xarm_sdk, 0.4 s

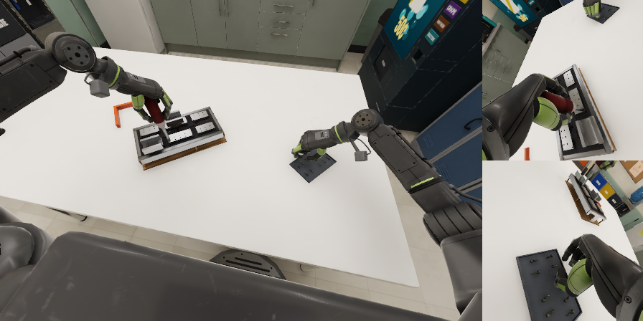R 507 -126 21, 0 10 -100, -4 99 10, 6, tips 18 32 106, 18 62 108, 6 44 74, -10 40 66, -21 39 60. L 451 348 184, -3 6 -100, -70 71 7, 26, tips 16 -26 124, 23 -67 125, 6 -67 123, -10 -43 56, -22 -42 51. Base. Head 12 56. Camera 93 16 564, 55 11 -83, 21 -98 0
right.set_servo_cartesian([507.3, -126.4, 21.2, 174.5, 0.4, -177.9])
right.set_gripper_position(53)
right.move_thumb(17.6, 31.9, 106.4)
right.move_index(18.2, 62.0, 107.8)
right.move_middle(6.3, 43.8, 74.1)
right.move_ring(-9.7, 40.3, 66.2)
right.move_little(-21.4, 39.2, 59.8)
left.set_servo_cartesian([450.8, 348.1, 183.6, 176.1, 1.3, -135.5])
left.set_gripper_position(233)
left.move_thumb(15.7, -25.8, 123.6)
left.move_index(23.2, -67.4, 124.7)
left.move_middle(6.0, -66.9, 123.5)
left.move_ring(-10.0, -42.7, 56.1)
left.move_little(-21.6, -42.1, 51.1)
base.move(0.0, 0.0, 0.0)
head.move(11.8, 55.6)

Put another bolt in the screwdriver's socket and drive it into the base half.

right.set_servo_cartesian([507.1, -126.7, 21.3, 174.5, 0.4, -177.9])
right.set_gripper_position(54)
right.move_thumb(17.9, 32.0, 106.5)
right.move_index(18.1, 61.9, 107.8)
right.move_middle(6.2, 43.9, 74.3)
right.move_ring(-9.7, 40.3, 66.3)
right.move_little(-21.1, 39.1, 59.4)
left.set_servo_cartesian([450.7, 348.2, 176.3, 176.1, 1.3, -135.5])
left.set_gripper_position(100)
left.move_thumb(17.7, -51.8, 114.6)
left.move_index(22.2, -55.4, 121.7)
left.move_middle(6.0, -52.9, 118.5)
left.move_ring(-10.1, -42.1, 56.4)
left.move_little(-21.3, -42.1, 51.2)
base.move(0.0, -0.1, 0.0)
